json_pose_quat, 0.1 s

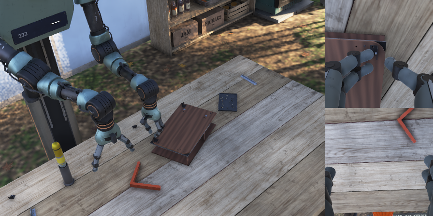R 620 -46 1068, 0 0 -100, 0 100 0, 126, tips 0 -75 146, 12 74 147, -12 74 147. L 448 249 882, 1 0 -100, -93 -36 -1, 16, tips 0 17 146, 12 -16 147, -12 -16 147. Base. Camera 1483 -428 2012, -63 45 -63, 63 77 -8
{"right": {"position": [0.620, -0.046, 1.068], "rotation": [0.002, 0.000, -1.000, 0.000], "gripper": 0.126, "thumb": [0.000, -0.075, 0.146], "index": [0.012, 0.074, 0.147], "middle": [-0.012, 0.074, 0.147]}, "left": {"position": [0.448, 0.249, 0.882], "rotation": [0.002, -0.826, 0.564, -0.003], "gripper": 0.016, "thumb": [0.000, 0.017, 0.146], "index": [0.012, -0.016, 0.147], "middle": [-0.012, -0.016, 0.147]}, "base": [0.000, 0.000, 0.000]}

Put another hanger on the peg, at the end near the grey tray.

{"right": {"position": [0.619, -0.046, 1.068]}, "left": {"position": [0.413, 0.251, 0.903], "rotation": [0.001, -0.800, 0.599, -0.003], "gripper": 0.034, "thumb": [0.000, 0.029, 0.146], "index": [0.012, -0.027, 0.147], "middle": [-0.012, -0.028, 0.147]}}
